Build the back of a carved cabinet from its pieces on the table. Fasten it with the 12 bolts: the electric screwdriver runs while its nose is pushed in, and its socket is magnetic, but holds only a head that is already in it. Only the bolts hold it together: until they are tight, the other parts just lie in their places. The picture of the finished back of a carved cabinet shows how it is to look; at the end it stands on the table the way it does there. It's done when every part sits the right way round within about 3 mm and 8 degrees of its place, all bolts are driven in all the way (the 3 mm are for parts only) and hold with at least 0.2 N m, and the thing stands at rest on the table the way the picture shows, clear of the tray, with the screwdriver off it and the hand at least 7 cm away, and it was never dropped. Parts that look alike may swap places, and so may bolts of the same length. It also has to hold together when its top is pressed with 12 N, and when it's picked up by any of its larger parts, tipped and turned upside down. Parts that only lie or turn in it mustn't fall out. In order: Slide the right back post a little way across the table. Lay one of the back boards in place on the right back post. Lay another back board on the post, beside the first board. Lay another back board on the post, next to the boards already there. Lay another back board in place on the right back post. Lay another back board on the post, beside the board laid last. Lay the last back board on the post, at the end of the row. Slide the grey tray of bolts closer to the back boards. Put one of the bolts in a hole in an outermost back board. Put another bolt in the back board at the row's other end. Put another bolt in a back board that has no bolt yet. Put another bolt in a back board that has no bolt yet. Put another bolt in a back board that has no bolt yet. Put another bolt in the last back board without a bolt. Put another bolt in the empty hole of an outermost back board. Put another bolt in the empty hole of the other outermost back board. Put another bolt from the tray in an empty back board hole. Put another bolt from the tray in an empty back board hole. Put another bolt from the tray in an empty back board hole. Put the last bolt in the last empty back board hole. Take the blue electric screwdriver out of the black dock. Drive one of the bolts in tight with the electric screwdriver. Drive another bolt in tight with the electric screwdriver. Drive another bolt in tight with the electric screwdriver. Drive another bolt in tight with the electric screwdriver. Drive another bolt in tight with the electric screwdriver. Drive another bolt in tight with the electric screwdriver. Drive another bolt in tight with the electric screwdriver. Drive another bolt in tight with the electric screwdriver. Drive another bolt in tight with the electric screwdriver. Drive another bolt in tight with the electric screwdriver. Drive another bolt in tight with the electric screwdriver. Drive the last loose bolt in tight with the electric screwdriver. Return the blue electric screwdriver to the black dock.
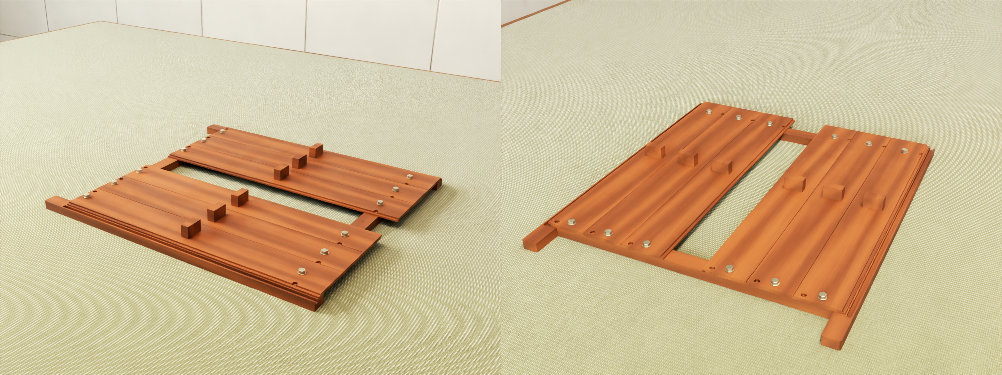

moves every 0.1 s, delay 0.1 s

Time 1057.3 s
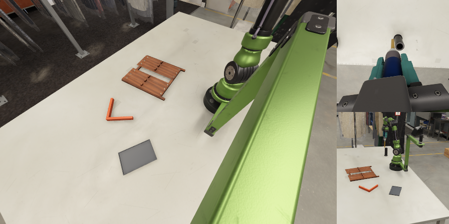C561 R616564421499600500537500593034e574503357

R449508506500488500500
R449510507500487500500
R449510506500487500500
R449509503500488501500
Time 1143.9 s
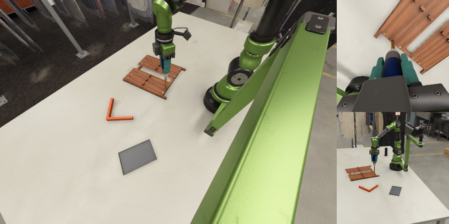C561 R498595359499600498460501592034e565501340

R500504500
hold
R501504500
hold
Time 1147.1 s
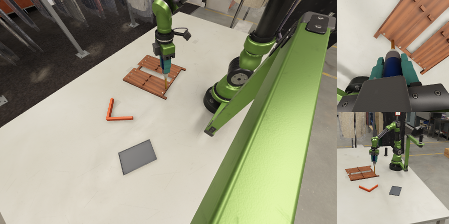C561 R498595359499600498460501592034e565501340

R492500490508500492500
R488502487511500489500
R486503485512500487500
R485505484513500487500
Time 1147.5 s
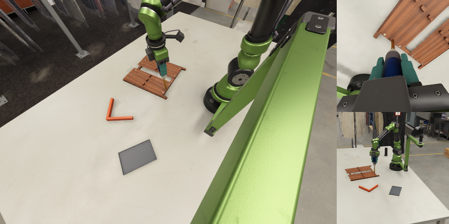C561 R494595355512599512460494591034e558502341

R485506484512500488500
R486505486510500490500
R489502489508500492500
R494497494
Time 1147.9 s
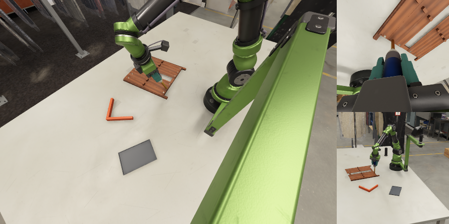C561 R489597349529591529458485589034e542507340

R499492499500500500500
R503489502495500505500
R505489505491500509500
R506491507488500511500
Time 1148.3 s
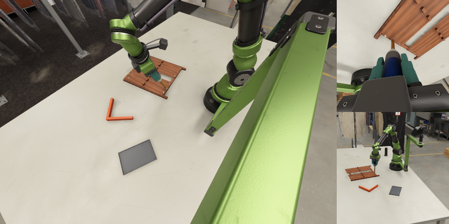C561 R489594349526593526458487590034e541507339

R507492507487500512500
R508493508487500513500
R508495508488500512500
R507497507490500510500
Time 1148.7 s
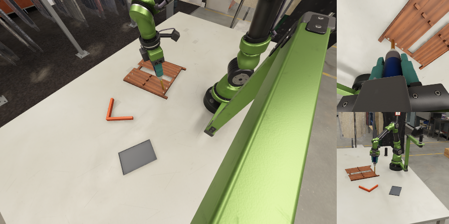C561 R492591352508599507460497591034e556502340

R505498505493500507500
hold
R500499501499500501500
hold
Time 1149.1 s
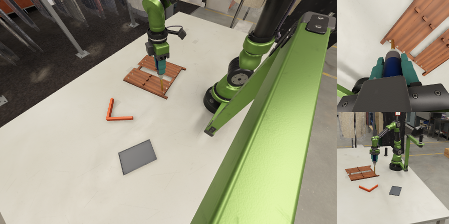C561 R493591354500600499460501592034e563501340

hold
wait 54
R501500499
R503500497
R504501496
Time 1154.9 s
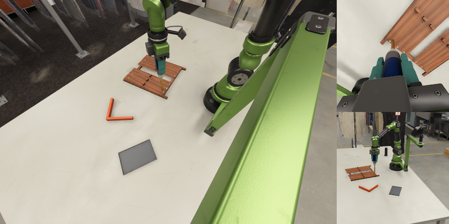C561 R493591354499600498460501592034e563501340

R504502495
R503502496
R501502498
R500503499
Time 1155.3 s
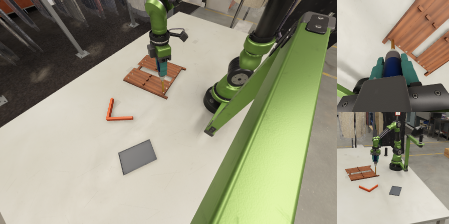C561 R495592352499600499460501592034e564501339

R500503500
R500503500
R501504500
R501505500
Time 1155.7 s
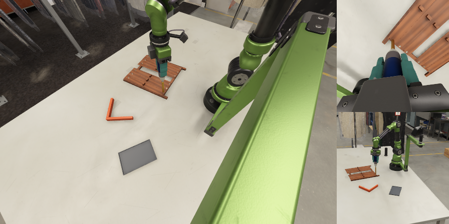C561 R495593352500600499460501592034e564501339

R500505500
hold
R500504499
hold
